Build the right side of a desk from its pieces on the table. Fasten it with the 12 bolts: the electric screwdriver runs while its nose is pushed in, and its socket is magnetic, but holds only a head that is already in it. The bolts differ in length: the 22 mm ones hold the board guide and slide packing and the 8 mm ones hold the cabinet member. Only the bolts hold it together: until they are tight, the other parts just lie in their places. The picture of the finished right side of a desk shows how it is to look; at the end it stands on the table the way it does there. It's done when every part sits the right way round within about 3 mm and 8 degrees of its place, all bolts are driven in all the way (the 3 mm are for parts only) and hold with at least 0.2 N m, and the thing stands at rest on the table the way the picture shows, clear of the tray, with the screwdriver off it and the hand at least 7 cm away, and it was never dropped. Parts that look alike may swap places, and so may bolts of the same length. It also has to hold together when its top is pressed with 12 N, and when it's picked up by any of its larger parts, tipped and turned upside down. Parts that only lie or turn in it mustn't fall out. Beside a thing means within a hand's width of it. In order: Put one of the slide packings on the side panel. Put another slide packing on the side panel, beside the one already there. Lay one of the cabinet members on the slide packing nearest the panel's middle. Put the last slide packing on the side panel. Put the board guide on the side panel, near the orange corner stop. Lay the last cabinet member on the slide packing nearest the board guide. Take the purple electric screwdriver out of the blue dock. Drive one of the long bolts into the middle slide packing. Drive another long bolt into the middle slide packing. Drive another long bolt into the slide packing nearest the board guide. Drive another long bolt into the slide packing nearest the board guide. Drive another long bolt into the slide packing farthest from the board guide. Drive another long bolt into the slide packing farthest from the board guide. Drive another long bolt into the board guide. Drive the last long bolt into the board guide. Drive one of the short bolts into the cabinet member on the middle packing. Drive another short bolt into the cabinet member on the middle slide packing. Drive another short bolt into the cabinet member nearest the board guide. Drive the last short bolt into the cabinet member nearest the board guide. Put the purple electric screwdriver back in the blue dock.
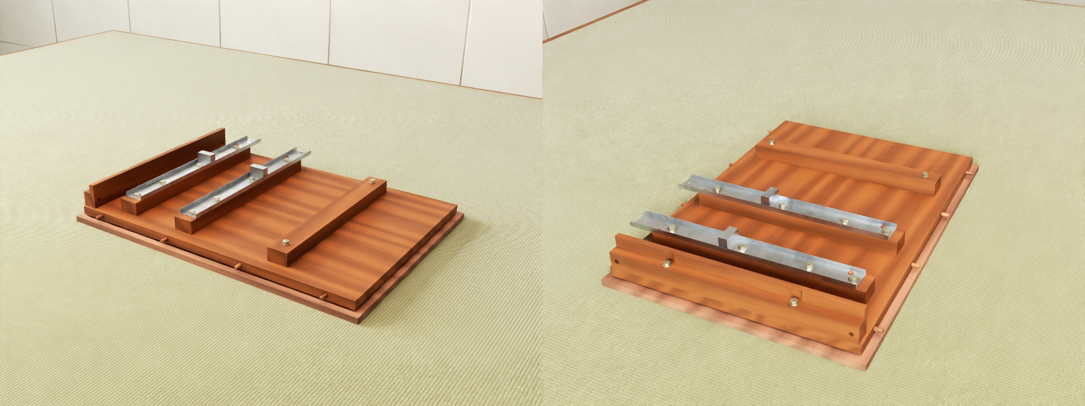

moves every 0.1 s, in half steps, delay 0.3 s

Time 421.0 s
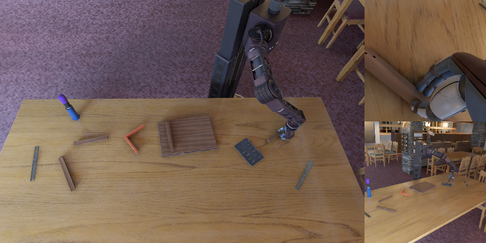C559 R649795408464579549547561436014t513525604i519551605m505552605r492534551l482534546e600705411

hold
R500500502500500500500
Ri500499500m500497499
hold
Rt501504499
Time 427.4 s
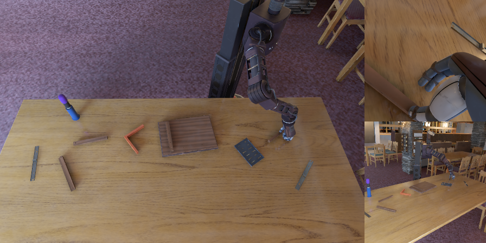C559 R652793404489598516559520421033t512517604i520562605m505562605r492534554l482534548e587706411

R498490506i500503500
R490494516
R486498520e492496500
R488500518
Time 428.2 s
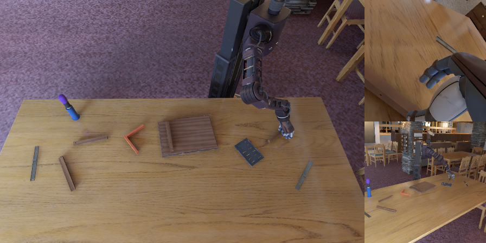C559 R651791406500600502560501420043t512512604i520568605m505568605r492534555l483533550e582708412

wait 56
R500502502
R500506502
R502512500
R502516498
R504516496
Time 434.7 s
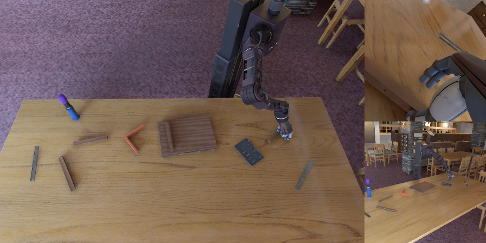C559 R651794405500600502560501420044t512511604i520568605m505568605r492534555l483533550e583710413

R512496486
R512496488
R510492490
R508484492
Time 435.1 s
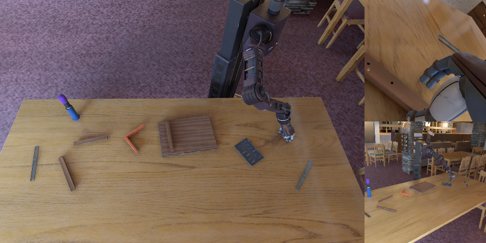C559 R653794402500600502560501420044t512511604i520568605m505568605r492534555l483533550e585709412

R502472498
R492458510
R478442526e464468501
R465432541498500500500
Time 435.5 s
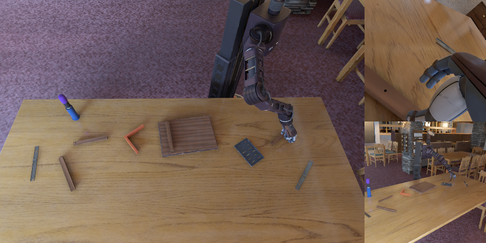C559 R655791400500600502560501420044t512511604i520568605m505568605r492534555l483533550e585708412

R455424553
R449422559
R447420559500500500500
R453426553
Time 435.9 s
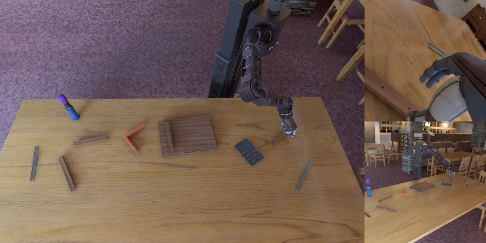C559 R649779407500600501560500420044t512511604i520568605m505568605r492534555l483533550e576702413

R463442543500500500500
R474462530
R488482516
hold
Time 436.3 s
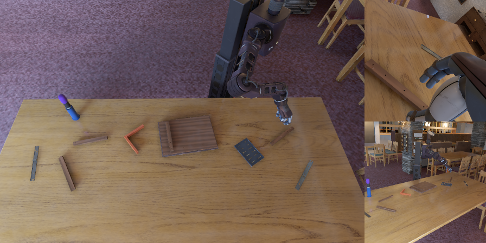C559 R639764417501600500560500420044t512511604i520568605m505568605r492534555l483533550e564698417

hold
hold
hold
hold
hold
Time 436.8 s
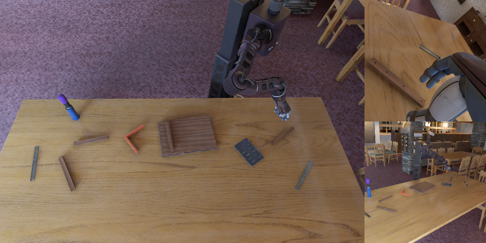C559 R638762418501600501560500420044t512511604i520568605m505568605r492534555l483533550e562697418

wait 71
B500501497
B499504488
R502498502 B498508474
B497513459
B496518446
B495521436
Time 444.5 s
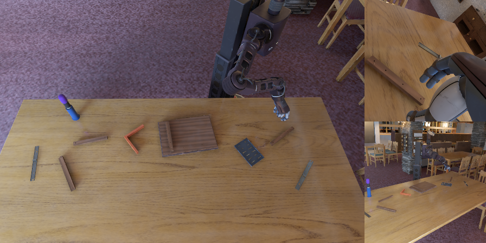C559 R634763419501600501557500418044t512511604i520568605m505568605r492534555l483533550e559697421

B495523429
B495524426
B495524426
B495523429
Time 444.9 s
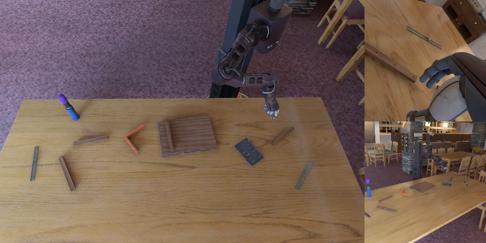C559 R619762424501600500541500409044t512511604i520568605m505568605r492534555l483533550e545697439

B495522434
B496518444
B497514455
B498510470
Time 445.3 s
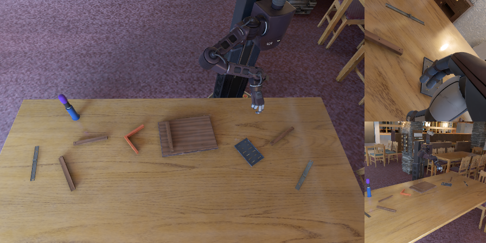C559 R603762432501600500521500402044t512511604i520568605m505568605r492534555l483533550e533697463

B498505485
hold
hold
hold
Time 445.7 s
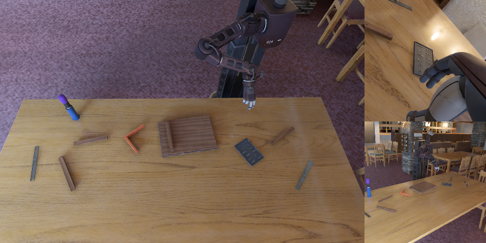C559 R596762437501600500512500401044t512511604i520568605m505568605r492534555l483533550e529697475

hold
hold
hold
hold
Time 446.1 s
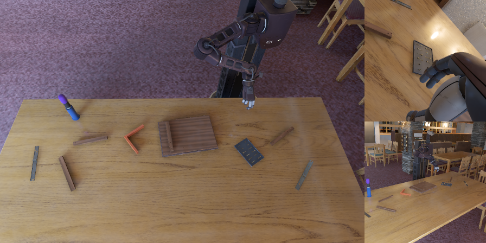C559 R596762437501600500512500401044t512511604i520568605m505568605r492534555l483533550e529697474

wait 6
R504500500
R512500496500496500500
R524500490500492502500
R542498481502486502500
R558498471502480502500
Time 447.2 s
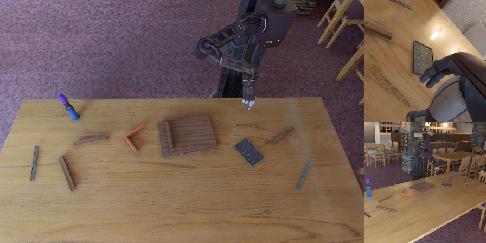C559 R597762437501600500513500401044t512511604i520568605m505568605r492534555l483533550e530697474

R571498463502476502500
R581498459502472502500
R585498459500470500500
R587500459500470498500e563490447
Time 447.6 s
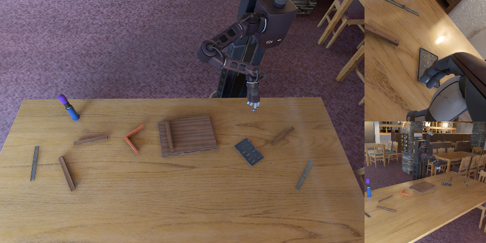C559 R605762433500600501523501403044t512511604i520568605m505568605r492534555l483533550e537697465

R587498459498470498500
R583498461498472498500
R572496467498476498500
R556498477498482498500
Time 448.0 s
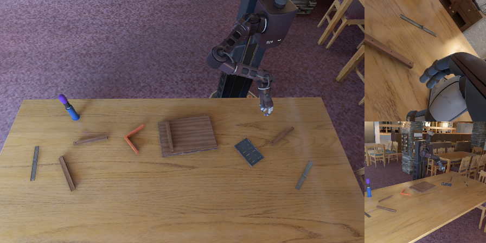C559 R621762425499600502541502409044t512511604i520568605m505568605r492534555l483533550e550695454

R536498485498488498500
R522500494
R510500498500498498500
hold
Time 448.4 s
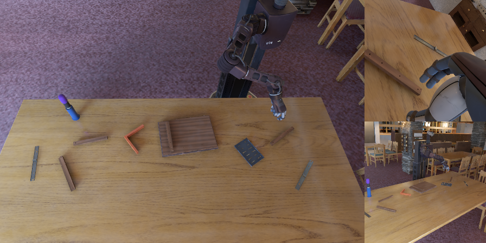C559 R634762419500600501555501416044t512511604i520568605m505568605r492534555l483533550e559695449

hold
hold
hold
hold
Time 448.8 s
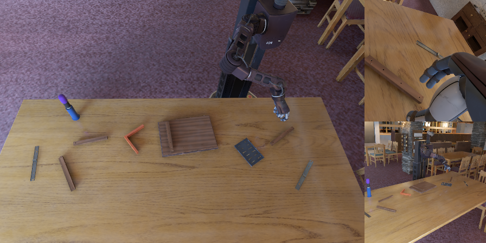C559 R636762418501600501556500417044t512511604i520568605m505568605r492534555l483533550e560695449

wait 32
R502500500i500499500
R506508498
R514518492498498500500t501502500m500499500
R526538482t501506500i500498500m500497500
R536554473500498500500t501512499i500495500m500495499r500500498l500500498
R545570463500498500500t501519496i499490499m500490498
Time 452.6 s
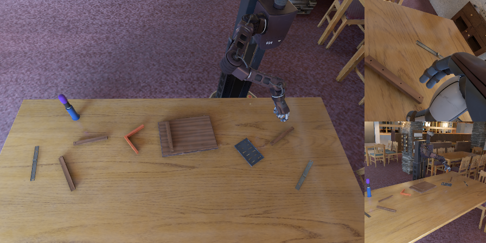C559 R637764417501600501556500417043t512512604i520567605m505568605r492534555l483533550e561696448

R549578459t501518495i499490498m500490497r500500497l500500498
R547580463498498500500t499493501i500501500m500501501r500500502l500500502e568548487
R540574469t499487503i501504501m500504502r500500502l500500502
R530568478498498500500r500500502
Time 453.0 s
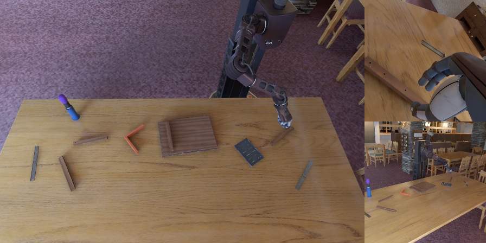C559 R645777410500600501557501418015t514530601i519558604m505558603r492534553l483533548e571704445

R520560486
R510548494
R506534498
R502520500
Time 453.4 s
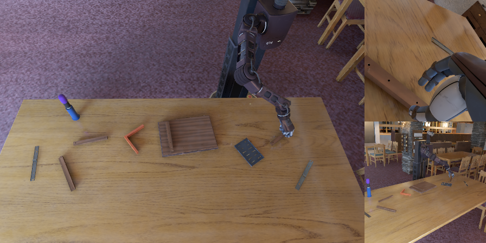C559 R651790405500600501558501419031t513518604i520561605m505561605r492533555l483533550e582713444

R502510502
hold
hold
hold
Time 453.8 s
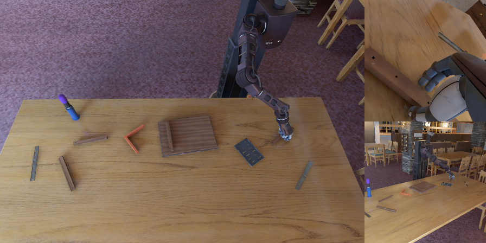C559 R652796404500600501558500419032t512517604i520561605m505562605r492533555l483533550e584717445

R500500502
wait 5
R502502502
R502506502
R502508502
R500506502
R500498502
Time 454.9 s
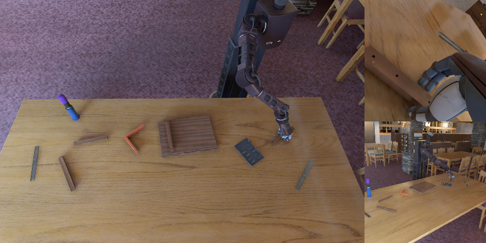C559 R652796404500600500558500419032t512517604i520561605m505562605r492533555l483533550e584717445

hold
hold
hold
hold
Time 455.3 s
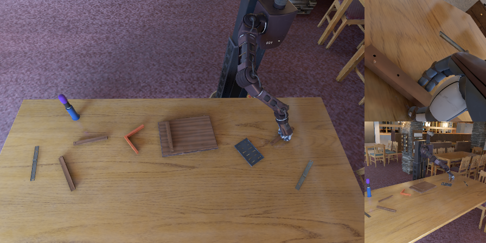C559 R652796404500600500558500419032t512517604i520561605m505562605r492533555l483533550e584717445

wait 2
R502498502
R502496502t500505500i500495500m500495500
hold
Rt500505500i500495500m500495500
R500498502t500504500i500495500m500495500
Rt500503500i500495500m500495500
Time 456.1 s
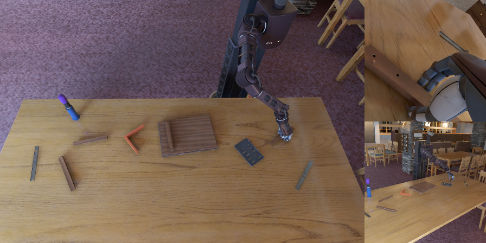C559 R652796404500600500558500419027t513519604i520559605m505559605r492533555l483533550e584717445

Rt500503500i500495500m500495500
Rt500501500i500499500m500499500
Rt500505499i499499499m500498499r500500499l500500499
Rr500500498l500500498
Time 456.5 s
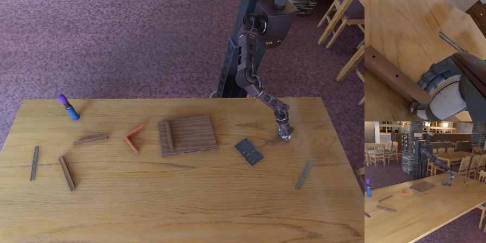C559 R652796404500600500558500419018t513523605i520553606m505553606r492533555l483533550e584717445

Rt500506499i500497500m500497499
Ri500496500r500500498l500500498
hold
Rr500501498l500501499
Rl500501499
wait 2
Rt501505499
hold
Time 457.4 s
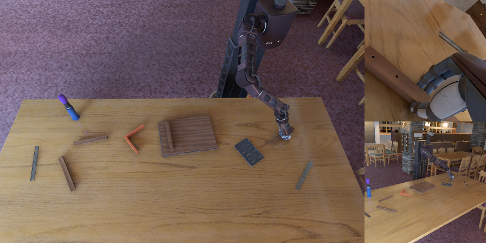C559 R651796404500600500558500419017t513523605i520553606m505553606r492534551l482534546e584717445

hold
R502496502
R500492502
R498480502
R494468502
R484452500500502500500
R472444500500506500500
R452444501500514500500
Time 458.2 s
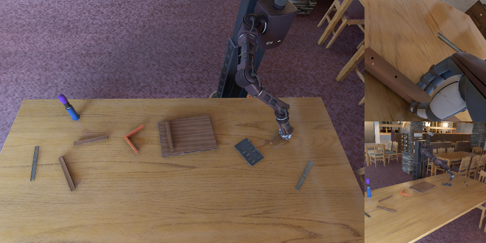C559 R651793404501600500558500419017t513523605i520553606m505553606r492534551l482534546e582715445

R432458503500522500500e440470509
R414474501500532500500
R404488501500536502500
R402498503502538502500
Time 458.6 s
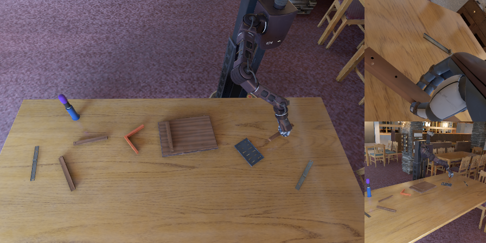C559 R642783404501600500551500414017t513523605i520553606m505553606r492534551l482534546e572709445

R404498503500538500500t500505499
R402498503500540500500e440496529
R400498503500540500500
R396498502500540502500
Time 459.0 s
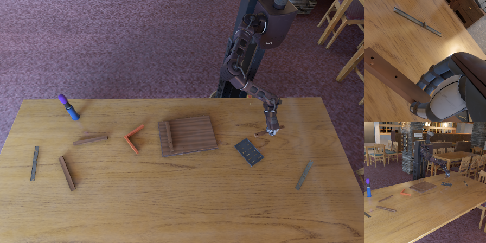C559 R623782404501600500528500404017t513523605i520553606m505553606r492534551l482534546e559708450

R396500504500540502500
R398500502500542500500e452492533
R398500502500542500500
R400498501500540500500
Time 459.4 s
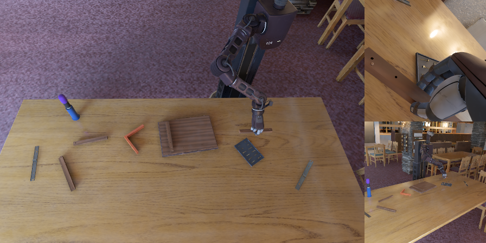C559 R602781404501600500501500400017t513523605i520553606m505553606r492534551l482534546e548708457

R402496501500538502500
R402498501500538502500
R400500501500540502500e470490528
R396500502500542500500
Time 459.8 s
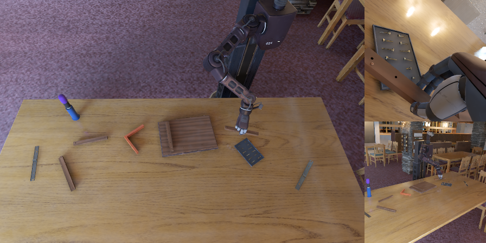C559 R582781404501600500474500403017t513523605i520553606m505553606r492534551l482534546e540706463

R396498502500542500500
R396498504500542500500
R398500504500540502500
R400500501500540502500
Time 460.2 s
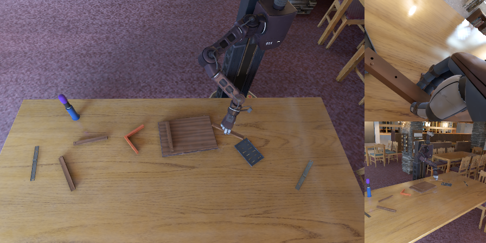C559 R562782404501600500448500414017t513523605i520553606m505553606r492534551l482534546e534705469

R404500499500538500500e492494510
R404498499500538500500
R402496501500540502500
R398498502500542502500
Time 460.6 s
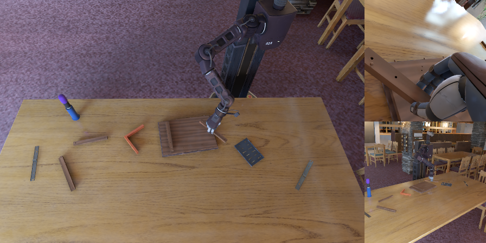C559 R542782404501600500427501431017t513523605i520553606m505553606r492534551l482534546e531704473

R396498502500542502500
R398498502500540500500
R402496501500540500500
R414496501500536502500
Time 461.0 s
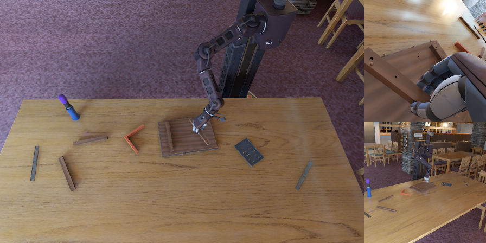C559 R521782404501600500411501454017t513523605i520553606m505553606r492534551l482534546e530704474

R426498501498530502500
R448498503498520502500
R466498503500514502500
R486498502
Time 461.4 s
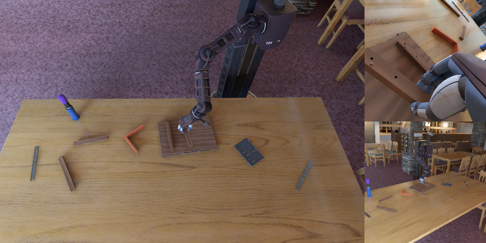C559 R504782404501600500403501477017t513523605i520553606m505553606r492534551l482534546e533707471

hold
hold
hold
hold
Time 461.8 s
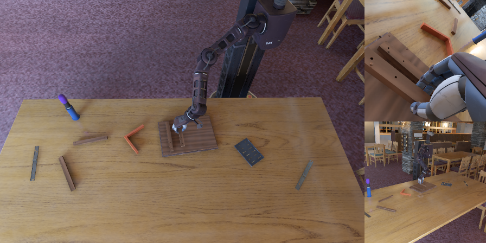C559 R499782404501600500401500483017t513523605i520553606m505553606r492534551l482534546e535708469

hold
hold
hold
Ri500497499
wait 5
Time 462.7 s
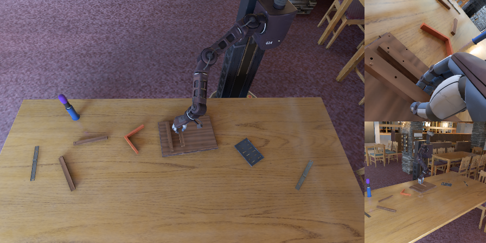C559 R499782404500600500401500483017t513523605i520552606m505553606r492534551l482534546e535708469

hold
Rt501506499
hold
hold
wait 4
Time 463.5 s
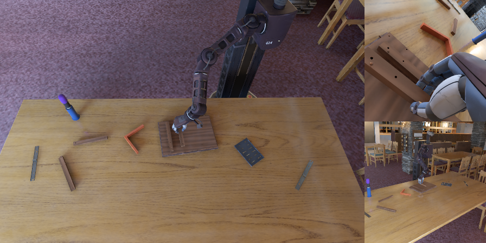C559 R499782404500600500401500483017t513523605i520552606m505553606r492534551l482534546e535708469

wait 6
Ri499497499
hold
hold
Rm500498499
hold
hold
hold
